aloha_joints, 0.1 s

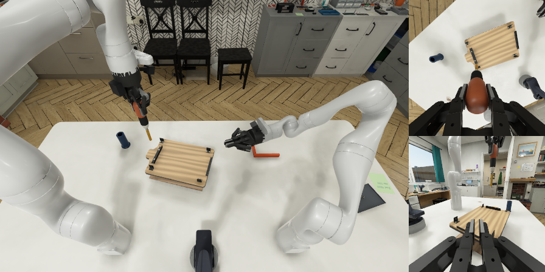R joints -34 71 -35 103 -44 72 150, 405 -119 934, -31 95 0, 95 31 0, 8. L joints 15 5 -4 84 0 92 16, 386 215 1163, -2 -1 -100, -57 -82 2, 34. Camera -84 -1 1581, 63 -1 -77, -1 -100 0
[0.258, 0.089, -0.075, 1.464, -0.004, 1.607, 0.274, 0.40, -0.588, 1.231, -0.614, 1.796, -0.765, 1.260, 2.622, 0.09]

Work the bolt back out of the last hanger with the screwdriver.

[0.345, 0.145, -0.132, 1.400, 0.003, 1.609, 0.134, 0.00, -0.588, 1.229, -0.614, 1.797, -0.765, 1.260, 2.622, 0.10]
